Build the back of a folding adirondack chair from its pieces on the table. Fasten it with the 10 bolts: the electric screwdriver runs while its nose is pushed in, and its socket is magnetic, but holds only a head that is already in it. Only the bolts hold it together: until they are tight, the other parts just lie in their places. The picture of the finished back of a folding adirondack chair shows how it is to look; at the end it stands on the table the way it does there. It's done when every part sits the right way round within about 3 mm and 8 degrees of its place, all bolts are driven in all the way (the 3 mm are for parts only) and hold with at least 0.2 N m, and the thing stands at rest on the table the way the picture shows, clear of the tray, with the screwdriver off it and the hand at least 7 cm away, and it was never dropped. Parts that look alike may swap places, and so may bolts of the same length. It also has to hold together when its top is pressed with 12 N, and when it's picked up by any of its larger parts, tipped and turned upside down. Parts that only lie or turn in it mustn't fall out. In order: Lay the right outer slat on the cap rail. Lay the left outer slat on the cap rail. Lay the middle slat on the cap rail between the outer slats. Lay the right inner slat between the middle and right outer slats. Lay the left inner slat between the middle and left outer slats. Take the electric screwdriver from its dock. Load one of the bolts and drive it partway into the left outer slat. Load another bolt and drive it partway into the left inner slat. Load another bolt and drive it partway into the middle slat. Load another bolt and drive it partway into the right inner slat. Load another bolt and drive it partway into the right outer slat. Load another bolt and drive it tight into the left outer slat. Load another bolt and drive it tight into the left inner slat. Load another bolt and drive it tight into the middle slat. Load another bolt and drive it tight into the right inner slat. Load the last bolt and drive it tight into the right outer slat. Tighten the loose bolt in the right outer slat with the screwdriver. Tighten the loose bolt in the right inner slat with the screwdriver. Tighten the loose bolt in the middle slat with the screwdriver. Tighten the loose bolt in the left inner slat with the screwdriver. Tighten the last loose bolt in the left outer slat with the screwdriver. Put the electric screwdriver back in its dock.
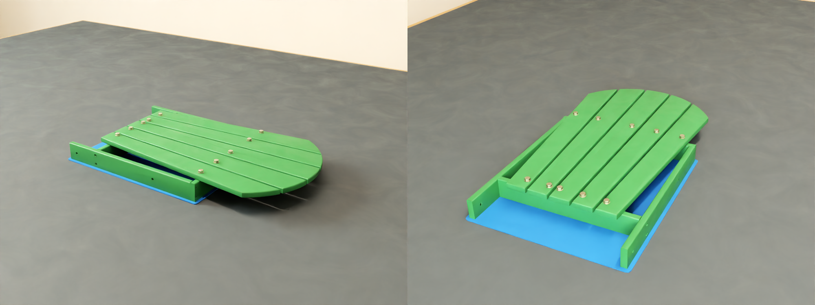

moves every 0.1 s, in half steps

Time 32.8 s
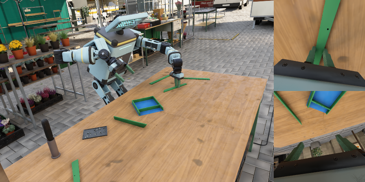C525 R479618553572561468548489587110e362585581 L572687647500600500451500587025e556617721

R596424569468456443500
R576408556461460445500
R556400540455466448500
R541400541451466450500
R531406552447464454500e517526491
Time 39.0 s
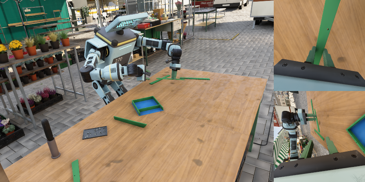C525 R511637596552543574491589455043e407615568 L561664638481595474474520594025e560612729

R551506501553506481500 L456470465462526512500
R551506501553504481500 L456468465464526510500
R550506499553502481500 L457468466462526509500
R547504502549500482500 L457466466461524507500
R543502509540500485500 L457466466459524506500
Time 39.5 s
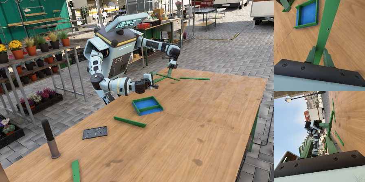C525 R525638596558494582507600502043e420633576 L549656629464579450493552585025e560619733

R538498518529500489500 L457466466459522506500
R529496521515500495500 L456466468458520505500
R521494522507500498500 L458464469458518502500
R514496518 L459464468456518501500
R509498511 L459466468456516501500
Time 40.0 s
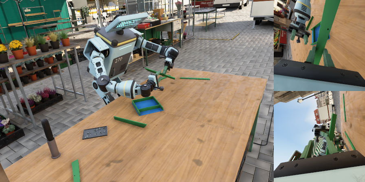C525 R532637601557479580512598517043e428639580 L537646620451554431506581559025e556628733

L459466468455514502500
L460466469456512501500
R499500501 L465468473460508499500
L471472479466506499500
L481482485476504500500
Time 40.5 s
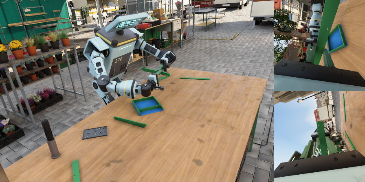C525 R533637602557479580512598517043e428639580 L527637612444525421511597524025e550640731

L488490492486502501500
L496494496
L499498499499500499500
hold
hold
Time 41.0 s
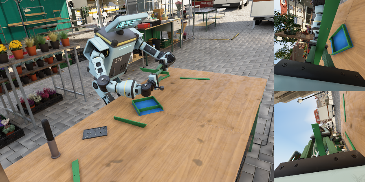C525 R533637602557479580512598517043e428639580 L526636611443521420512598517025e548642730

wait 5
R501498501
R504498504
R507496507
R509494511
R510494512
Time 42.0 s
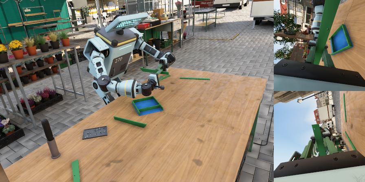C525 R534636603557479580512598517043e429639581 L526636611443521420512598517025e548642730

R509496511
R506498508
R505498507
hold
hold
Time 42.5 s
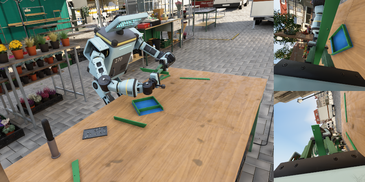C525 R536636605557479580512598517043e430639581 L526636611443521420512598517025e548642730

R500500500500500500460
R500500500500500500460
R500500500500500500460
R500500500500500500473
hold
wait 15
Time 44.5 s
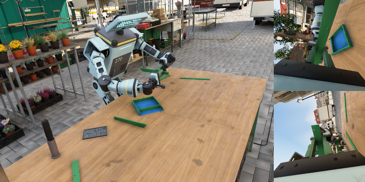C525 R536636605557479580512598517024e430639581 L526636611443521420512598517025e548642730

L500500500500500500523
hold
hold
hold
L500500503
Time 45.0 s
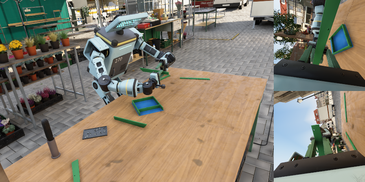C525 R536636605557480580512598517024e430639581 L526636611443521420512598517048e548642730

L503498506
L509496514
L518494525
R499500499 L526496537506500500500e517486535
R497500494 L532496548514500499500
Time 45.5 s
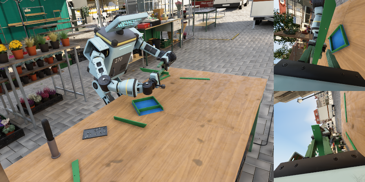C525 R535636605557480580512598517024e430639581 L530634617443523421512597520048e550640735

R493504490499500501500 L538498559525498496500
R487510485495498509500 L540504569536494493500
R479516481489498515500 L543508575545492492500
R473520476483500522500 L546512577549490491500
R468528473477500531500 L547512579552488488500
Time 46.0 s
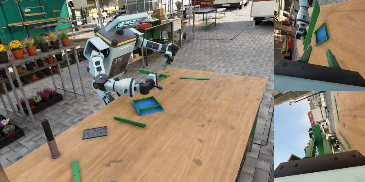C525 R530640600558495581499600507024e426635578 L542637637452555432515582556048e559626748

R465528470475500537500 L549510580553486486500
R465530470475500537500 L549510583553482486500
R465532470473502535500 L550510584550480486500
R465532470473504535500 L549510583549480485500e511444524
R465530468472504537500 L548508584549480482500
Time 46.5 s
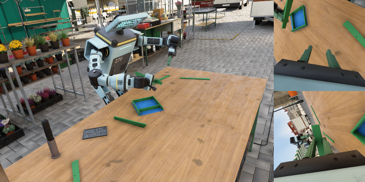C525 R521648592555534576466592483024e417622571 L555639660471587460510544589048e564610756

R463530466472504537500e484450485 L548506584547480478500
R463528466473506535500 L548504584544478478500
R462528468473508535500 L547504581543478480500
R460530466472508534500 L543504572537480480500
R462528465472508534500 L535500556530484482500
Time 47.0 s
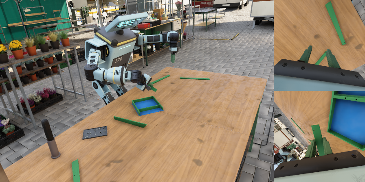C525 R510656582542569559437569465024e413611568 L568640681495600493496507600048e564600761

R462526465472510534500 L524500539521488486500
R462526465470512532500 L514500521512494492500
R460526464469512531500
R459524462469512531500 L500500500
R460522464470512530500
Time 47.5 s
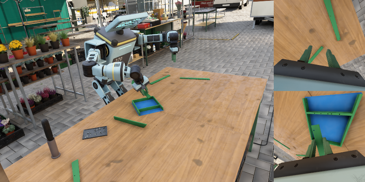C525 R499663573524592532417536458024e411604567 L570640685499600500492500600048e564599761

R459522465470512530500
R459522465469514528500
R463522466469512525500e507482498
R468526470473510521500
R476528478479508516500
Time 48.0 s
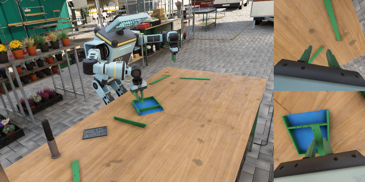C525 R490670564504600504407505463024e412600566 L570640685499600500492500600048e565599761

R485530486488506510500 L500498500
R493528493495502506500
R497520497
R500512500500500500500
hold
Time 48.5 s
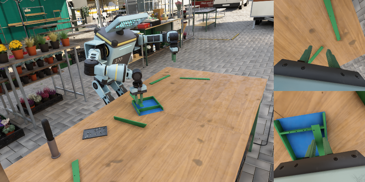C525 R488675562500600500407500464024e413602567 L570640685499600500492500600048e565599761

hold
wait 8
R500502500
R501506501
R503510503
R503514506
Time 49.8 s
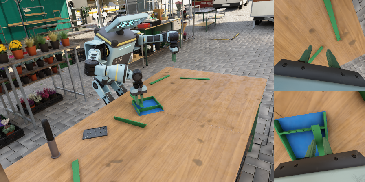C525 R489677563500600500407500464024e414603567 L570640685499600500492500600048e565599761

R502516504
R500514503501500501500
R501512501
R501510501
R500508500
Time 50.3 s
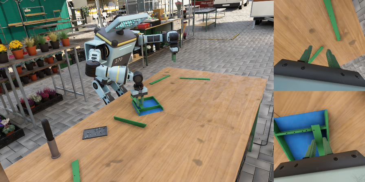C525 R489680563499600501407500465024e415604567 L570640685499600500492500600048e565599761

R499506501
R499504501
hold
R500502500500500500514
R500502500500500500507
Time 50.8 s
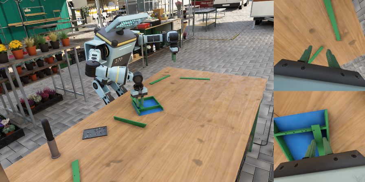C525 R489681563500600500406500465030e415604567 L570640685499600500492500600048e565599761

hold
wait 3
R500498500
R500496500
R500494500
R500490500
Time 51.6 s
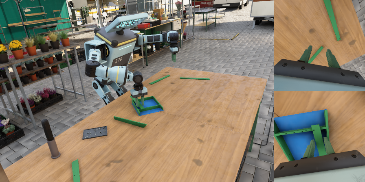C525 R489680563500600500407500465031e415604567 L570640685499600500492500600048e565599761

R500482500
R500476500
R500472500
R500472500
R499478499
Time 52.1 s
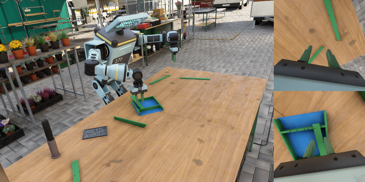C525 R489674563500600500406500465031e414602567 L570640685499600500492500600048e565599761

R500484500
R500490500
hold
R500500500
hold
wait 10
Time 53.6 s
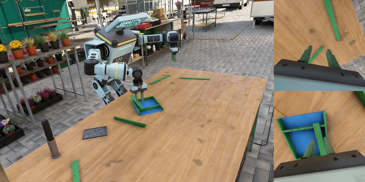C525 R489672563500600500406500465031e414601567 L570640685499600500492500600048e565599761

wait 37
R500500500500500500515
R503500494500496500500
R505502486500488500500
R510506471500476500500
R512508457500464500500
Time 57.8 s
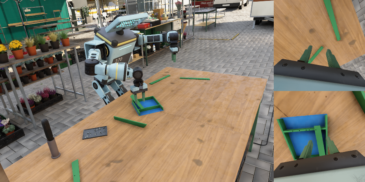C525 R490672560499600500410500456046e415602567 L570640685499600500492500600048e565599761

R516508447500452500500e526498505
R519508441500446500500
R520508442499450499500
R516510450499456499500
R513502463499468499500
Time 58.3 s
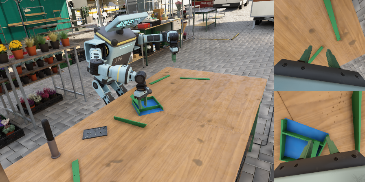C525 R495675545500600500438500421046e423603568 L570640685499600500492500600048e564598761

R505502477499480499500
R501502490500490500500
hold
hold
R500500500
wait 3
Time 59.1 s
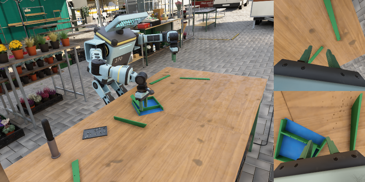C525 R495675542500600500446500416046e425603568 L570640685499600500492500600048e564598761

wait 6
R497500497
R490500491
R481500480
R466502466
R454500455
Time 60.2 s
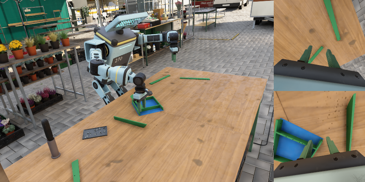C525 R491675538499600500446500416046e422603568 L570640685499600500492500600048e564598761

R450498448
R451498450
R450500448
R451500450
R453502451
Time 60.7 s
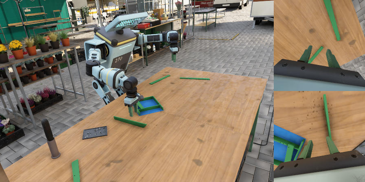C525 R477675524500600500446500416046e416604567 L570640685499600500492500600048e564598761

R460506458
R473514473
R487522488
R496526496
R499528499
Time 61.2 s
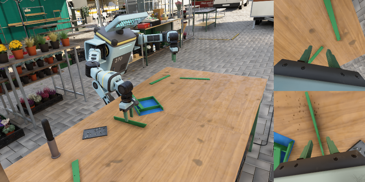C525 R471679518500600500446500416046e415606567 L570640685499600500492500600048e564598761

R500530500
R500526500499500499500
R501520501
R501512501
hold
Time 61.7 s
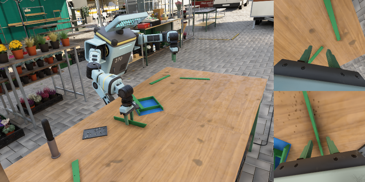C525 R471685518500600500446500416046e416609568 L570640685499600500492500600048e564598761

hold
R500500500500500500460
R499500499500500500460
R500500500500500500460
R500500500500500500470
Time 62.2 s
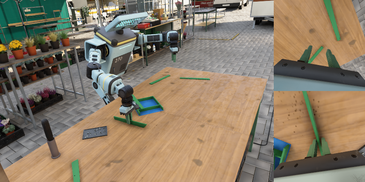C525 R471685518500600500446500416009e416609568 L570640685499600500492500600048e564598761

hold
hold
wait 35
R500496500
R500488500
R500478500
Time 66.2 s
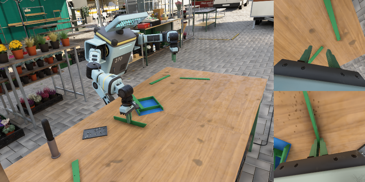C525 R471684518500600500446500416006e416608568 L570640685499600500492500600048e564598761

R500468500
R500460500
R500458503
R503458508500498500500e488474495
R507462520501492499500
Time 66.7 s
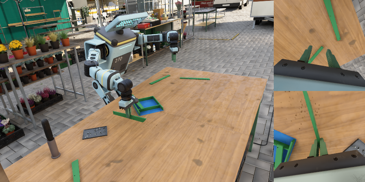C525 R471674519500600500446500416006e413603567 L570640685499600500492500600048e564599761

R513468539501484496500
R521474557498476493500
R526484575498468490500
R529486586497464489500
R531486593497462489500
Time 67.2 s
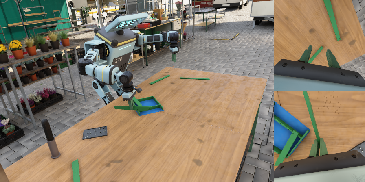C525 R477668535507600498468501405006e403600567 L570640685499600500492500600048e565599761

R532486595497460489500 L499500499500498500494
R532488592495460490500 L494500495500494503500
R532488592494462489500e492492500 L487502485500488508500
R532486592494462489500 L476502473502476515500
R531486593494462489500 L464502462505466524500
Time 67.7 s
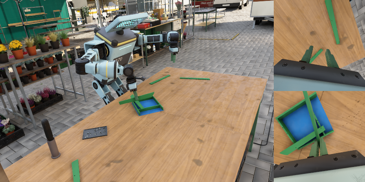C525 R486664561518598497505496400006e399599567 L567641682493600501482498598042e565600757

R532488592491462489500 L454502452510460528500
R535488592490462491500 L449504446511456529500e497506441
R535486592490462491500 L447504443514454532500
R535484595488462489500 L447502443517452532500
R532486595488464489500 L447504446520454532500
